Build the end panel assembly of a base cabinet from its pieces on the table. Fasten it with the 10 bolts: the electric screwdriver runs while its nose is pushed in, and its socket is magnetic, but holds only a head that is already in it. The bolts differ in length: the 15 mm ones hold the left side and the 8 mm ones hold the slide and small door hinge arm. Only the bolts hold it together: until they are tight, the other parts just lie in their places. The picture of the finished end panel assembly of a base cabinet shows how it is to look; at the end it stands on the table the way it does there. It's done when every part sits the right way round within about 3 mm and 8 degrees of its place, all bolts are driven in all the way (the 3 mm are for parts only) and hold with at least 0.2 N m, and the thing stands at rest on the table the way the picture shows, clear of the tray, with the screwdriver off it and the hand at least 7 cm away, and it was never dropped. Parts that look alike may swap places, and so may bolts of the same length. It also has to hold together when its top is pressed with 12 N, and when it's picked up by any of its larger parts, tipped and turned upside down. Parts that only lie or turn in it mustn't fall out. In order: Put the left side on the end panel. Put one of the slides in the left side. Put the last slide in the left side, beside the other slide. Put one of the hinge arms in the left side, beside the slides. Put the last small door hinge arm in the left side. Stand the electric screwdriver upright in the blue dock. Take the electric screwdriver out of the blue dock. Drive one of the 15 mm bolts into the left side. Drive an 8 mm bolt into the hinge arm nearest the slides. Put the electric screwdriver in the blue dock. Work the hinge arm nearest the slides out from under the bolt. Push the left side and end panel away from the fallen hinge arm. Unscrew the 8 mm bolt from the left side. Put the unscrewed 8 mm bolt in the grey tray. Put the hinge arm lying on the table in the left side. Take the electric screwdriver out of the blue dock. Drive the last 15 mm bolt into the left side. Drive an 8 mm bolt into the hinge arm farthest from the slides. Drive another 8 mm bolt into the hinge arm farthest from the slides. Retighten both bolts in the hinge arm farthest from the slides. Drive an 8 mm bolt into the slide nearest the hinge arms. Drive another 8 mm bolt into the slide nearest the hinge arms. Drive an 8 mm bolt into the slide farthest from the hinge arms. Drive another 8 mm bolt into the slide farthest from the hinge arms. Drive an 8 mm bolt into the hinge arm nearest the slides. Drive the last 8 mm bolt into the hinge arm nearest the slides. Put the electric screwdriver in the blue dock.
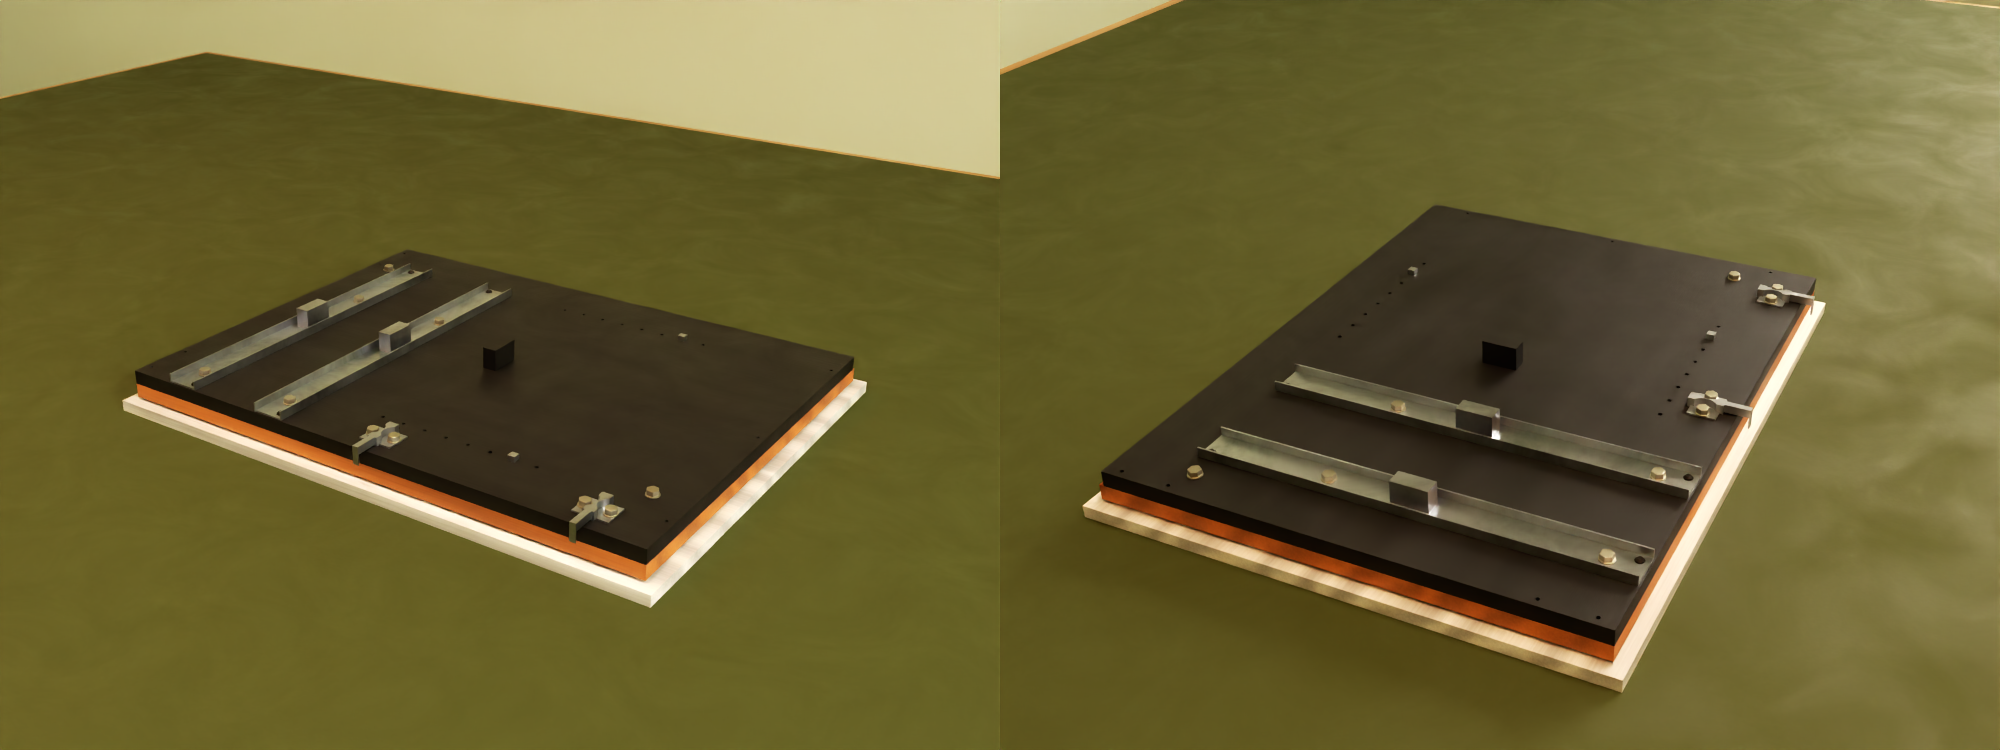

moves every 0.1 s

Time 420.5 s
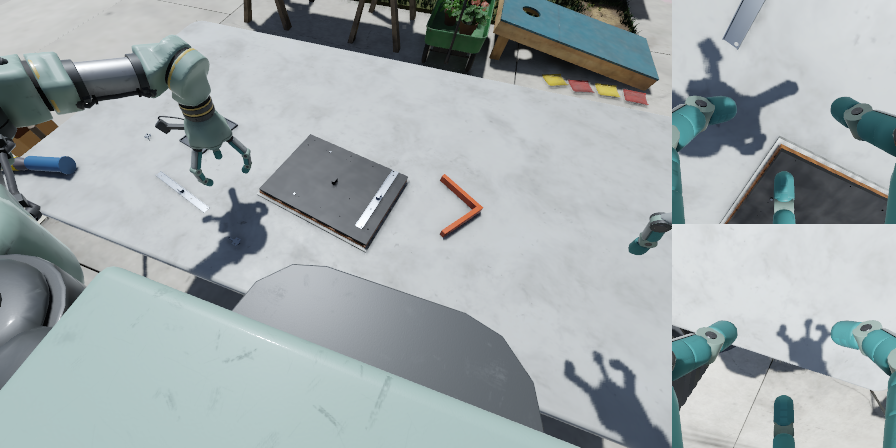C559 R611588290499600500587500451079t500452646i541524646m459524646e641532226 L434632371498600496453503588080t500548646i542476646m458476647e386556322 E520559

L428494504502477500500
L430496503502478500500
L433498503502479500500
L441505502502482500500
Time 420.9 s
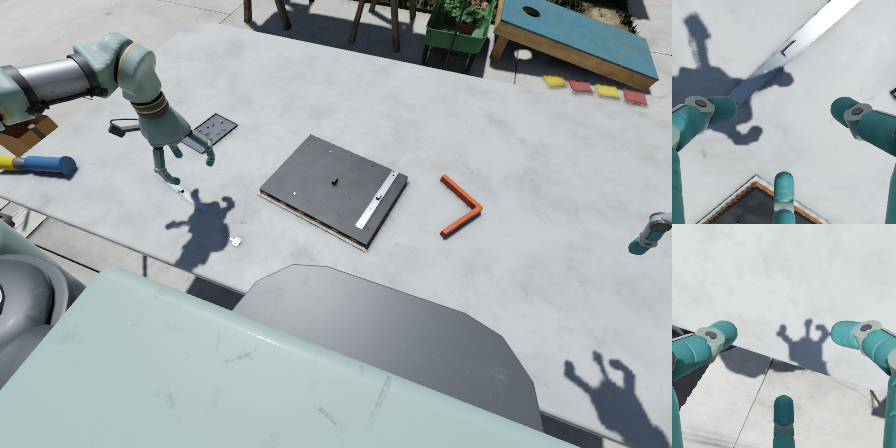C559 R611588290499600500587500451079t500452646i541524646m459524646e641532226 L410631373500600498432501573080t500548646i542476646m458476647e378555313 E520559

L450513502501484500500
L464520501501488500500
L476524501
L487523500501496500500e503504504
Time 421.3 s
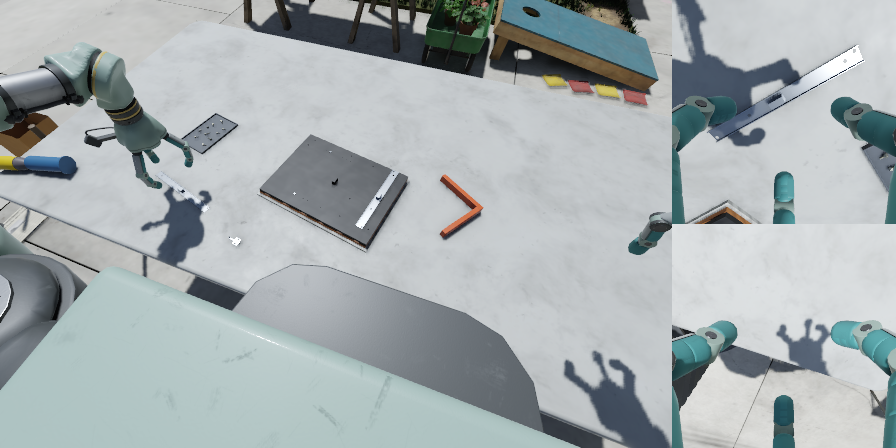C559 R611588290500600500587500451079t500452646i541524646m459524646e642532226 L397636374500600499422501562080t500548646i542476646m458476647e376556310 E520559

L494518499
L497512499
hold
hold
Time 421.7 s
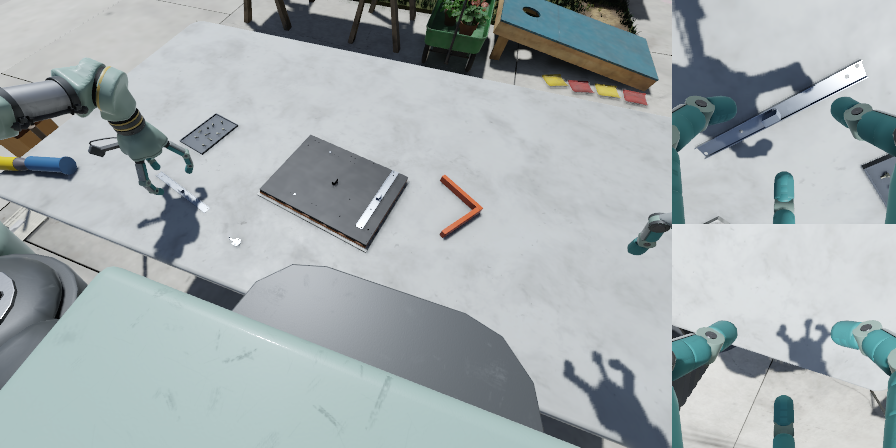C559 R611589290500600500587500451079t500452646i541524646m459524646e641532226 L395642374500600499421501561080t500548646i542476646m458476647e376557311 E520559

hold
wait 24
L501499499t500495499i496503499m504502499
L501500498
L501503498t500491494i490506492m510506492
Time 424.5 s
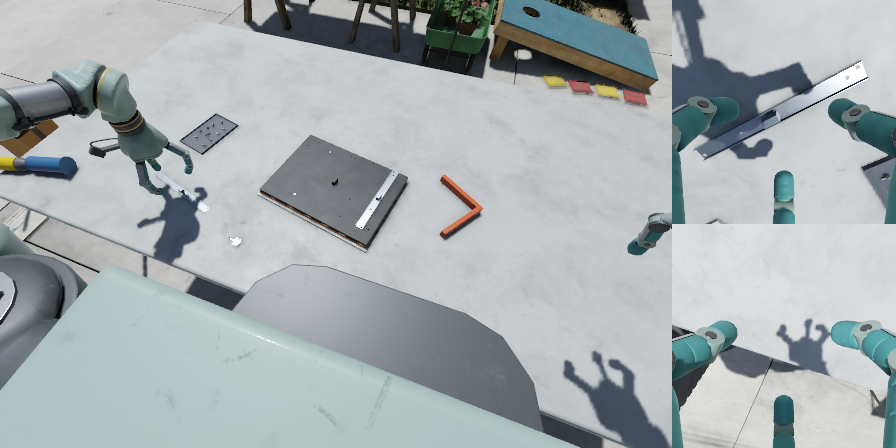C559 R611589290500600500587500451079t500452646i541524646m459524646e641532226 L395642374500600499421500561074t500544645i539478646m461477646e376557311 E520559

L501507498t500489491i488507487m511507487
L501511498t500488488i489506488m511506488
L501514498t500489492i491505493m509505493
L502515498i492504497m509505497
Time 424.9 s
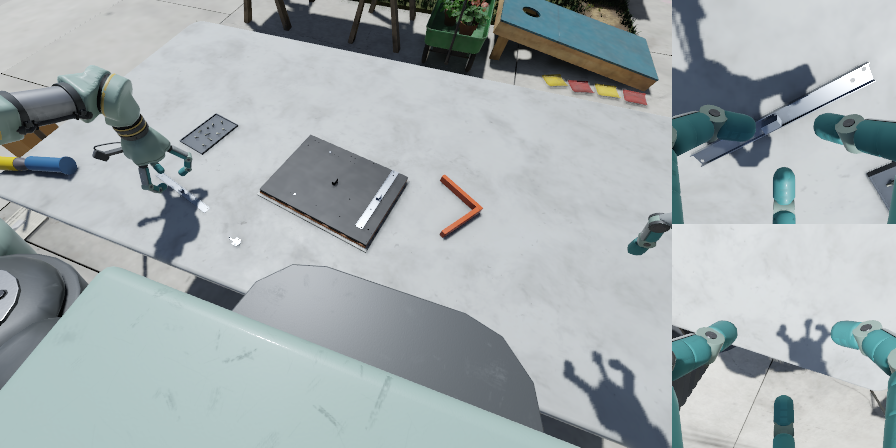C559 R611589290500600500587500451079t500452646i541524646m459524646e641532226 L395645374500600499421501561045t500531634i526485633m473485634e377558312 E520559

L502516498i496502499m505503499
L502516498t500498499i496502499m504503499
L501517498t500496499i498501500m502501500
L500515499t500500499i493504497m507504497
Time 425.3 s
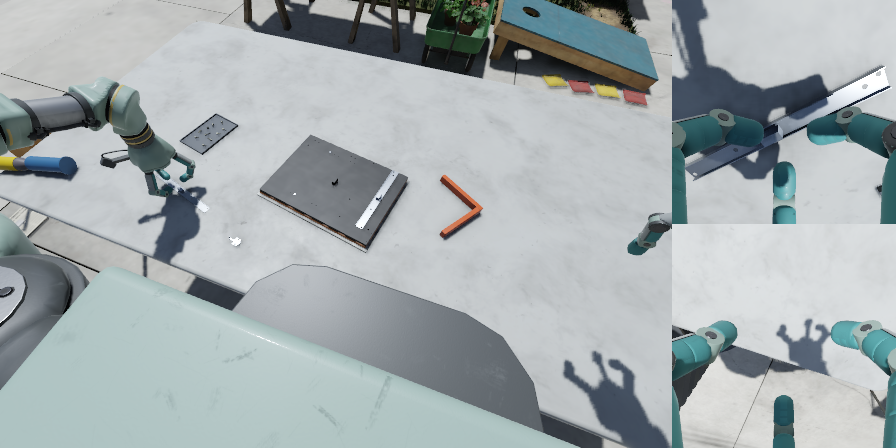C559 R611589290500600500587500451079t500452646i541524646m459524646e641532226 L396651373500600499421501561034t500526633i521488632m479488633e378560313 E520559

L500512499t500494496i487507493m513507493
L500508499t500491494i483510489m517509489
Lt500498501i504498502m496498502
Li509495506
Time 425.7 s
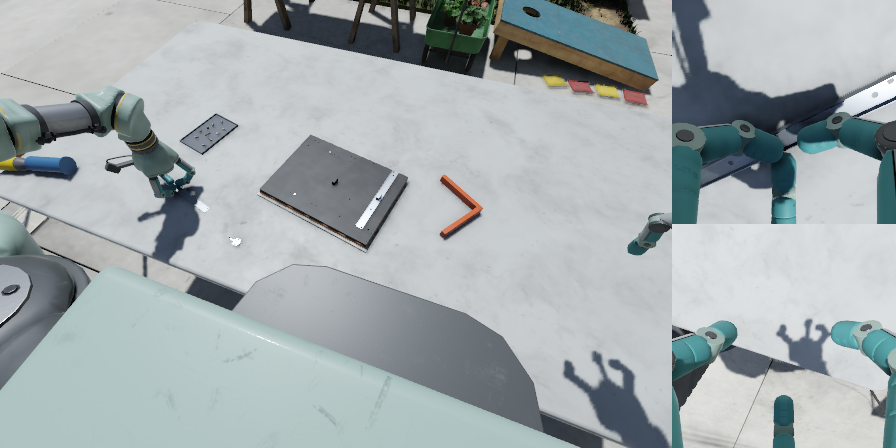C559 R611589290500600500587500451079t500452646i541524646m459524646e641532226 L396654373500600499421501561009t500519628i508495625m492495625e379562314 E520559

hold
Lm492496504
hold
Lm499499501
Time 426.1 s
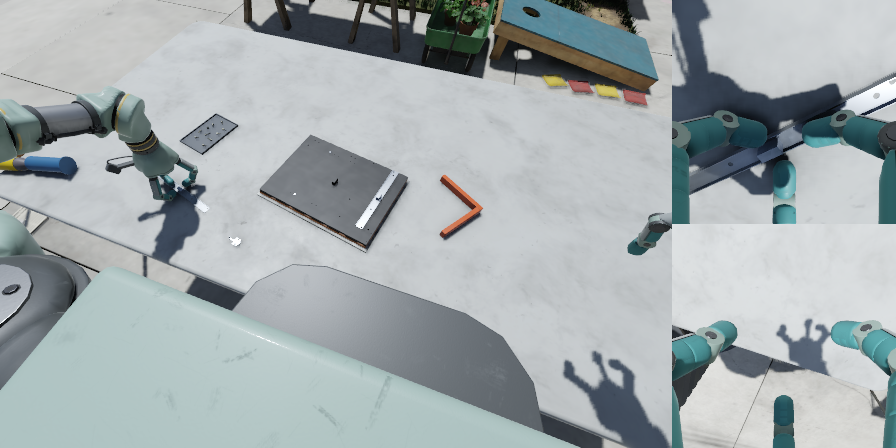C559 R611589290500600500587500451079t500452646i541524646m459524646e641532226 L396655373500600499421501561029t500523633i519489633m480489632e379562314 E520559

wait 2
L500499499
L501500499
L501501500
L501501500
L501501500
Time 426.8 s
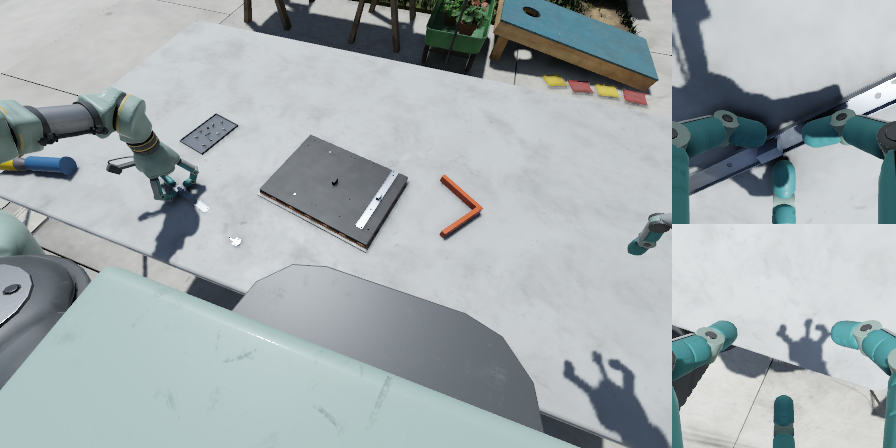C559 R611589290500600500587500451079t500452646i541524646m459524646e641532226 L396655373500600499421501561030t500523633i519489633m480488633e379562314 E520559

L501502499
hold
L500502499500500501500
L500501499
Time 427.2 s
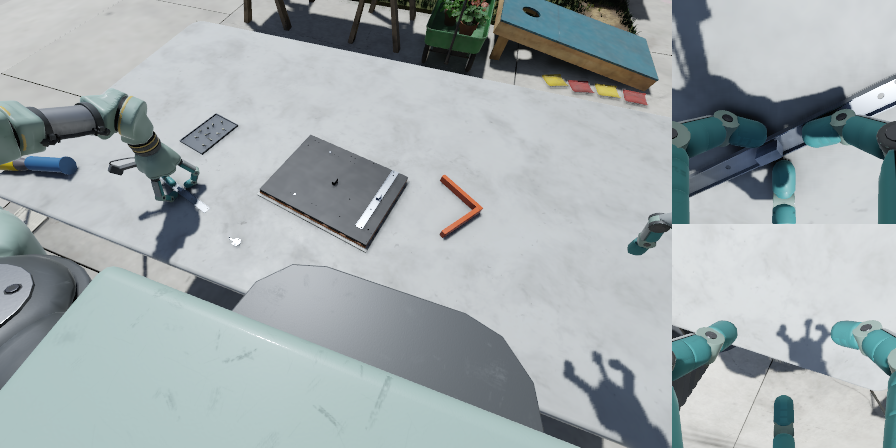C559 R611589290500600500587500451079t500452646i541524646m459524646e641532226 L396656374500600499421500561030t500523632i519489633m480488633e379563314 E520559

hold
L500498499500500500500
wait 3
Lt500500501
hold
hold
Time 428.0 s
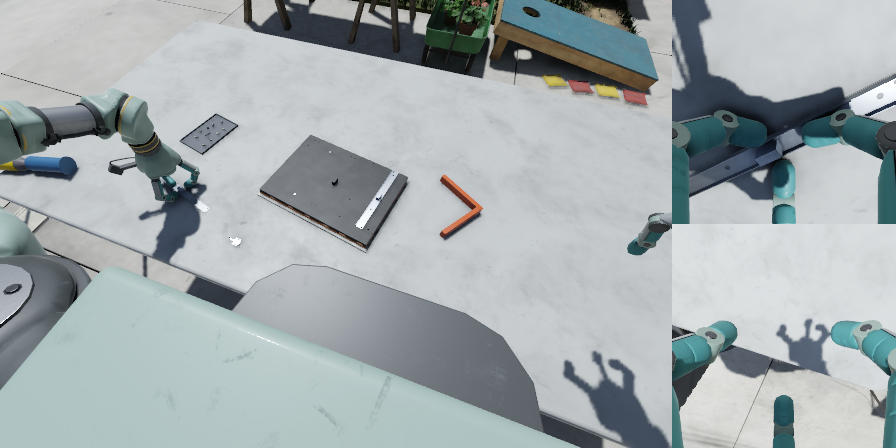C559 R611589290500600500587500451079t500452646i541524646m459524646e641532226 L396656374500600499421500561029t500523633i519489633m480488633e380563314 E520559

hold
Lt500496500i496502500m504502500
Lt500495500m505503500
Li496503500
Lt500496500i496503500m505503500
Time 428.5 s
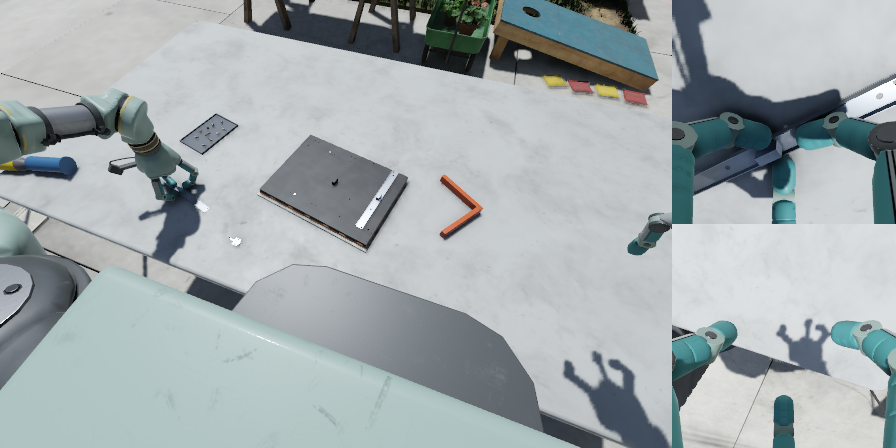C559 R611589290500600500587500451079t500452646i541524646m459524646e641532226 L396656374500600499421500561020t500518633i516491633m484491633e380563314 E520559

Lt500496500i500501500m505503500
Lm502501500
L500499499t500496500i500499499m500500499
Lt500496500
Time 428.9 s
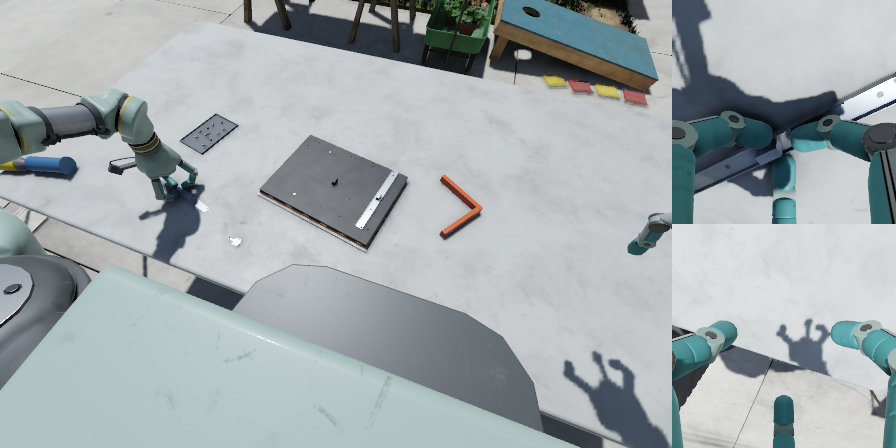C559 R611589290499600500587500451079t500452646i541524646m459524646e641532226 L396656374500600499421500561017t500514633i517491633m485492633e379563314 E520559

Lt500496500
Lt500496500
Lt500496500
Lt500496500
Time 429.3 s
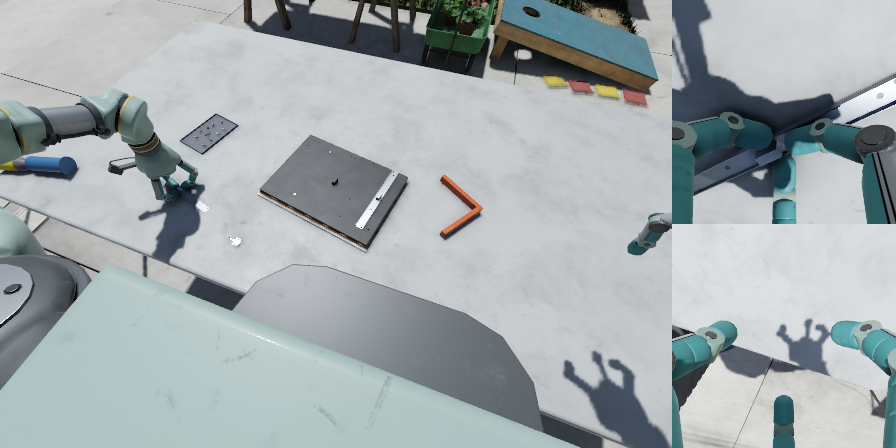C559 R611589290500600500587500451079t500452646i541524646m459524646e641532226 L396656374500600499421500561014t500509633i517491633m485492633e380563314 E520559

Lt500495500
Lt500500499i498501499m502501499
Lt500499498i496502497m505502497
hold
Lt500498499i495502498m505502498
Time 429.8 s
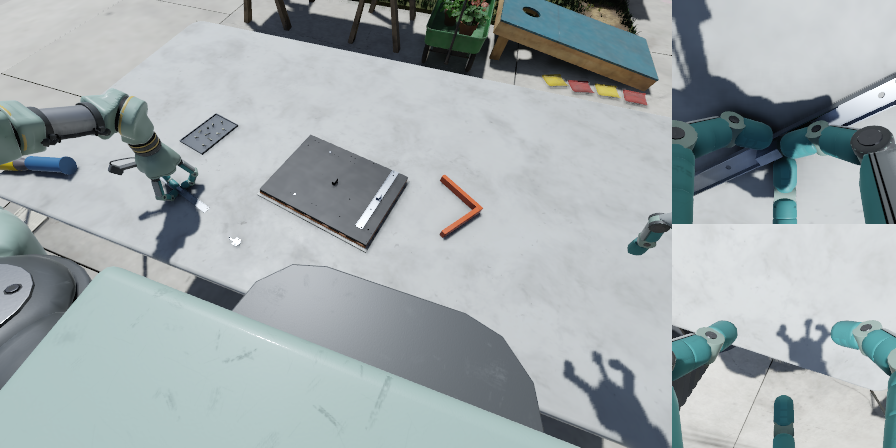C559 R611589290500600500587500451079t500452646i541524646m459524646e641532226 L396656374500600499421500561011t500506631i517492632m485493632e380563314 E520559

Lm505502498
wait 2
L500498499
L500497499
L500494499
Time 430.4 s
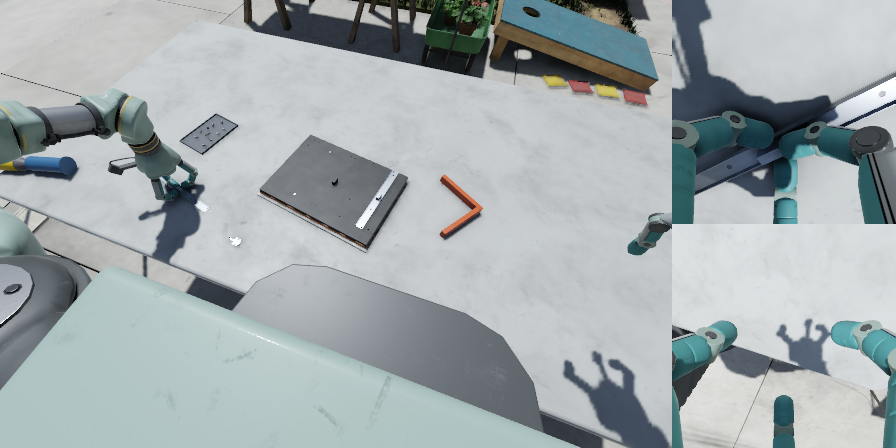C559 R611589290500600500587500451079t500452646i541524646m459524646e641532226 L396656374500600499421500561010t500505631i516492633m485493633e379563314 E520559

L500491499m505501497
L500485499
L500477498
L501469499
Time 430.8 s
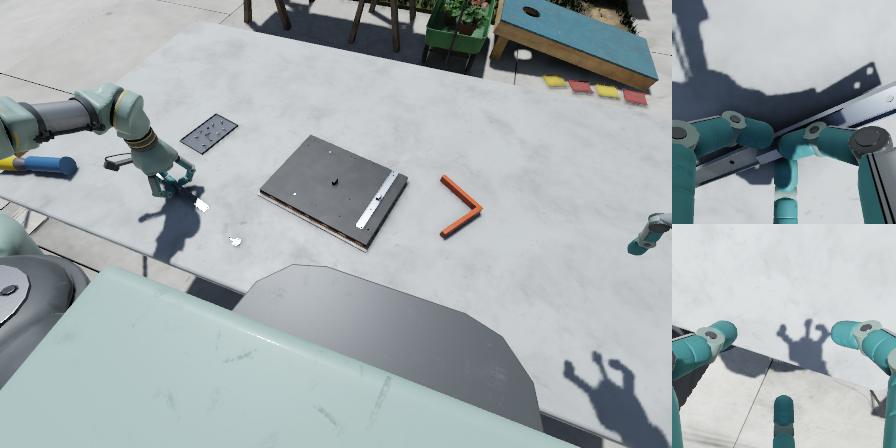C559 R611589290500600500587500451079t500452646i541524646m459524646e641532226 L396652373500600499421500561010t500505631i516492633m485493633e379561313 E520559

L501464499
L501466500
L501472499
L501481499
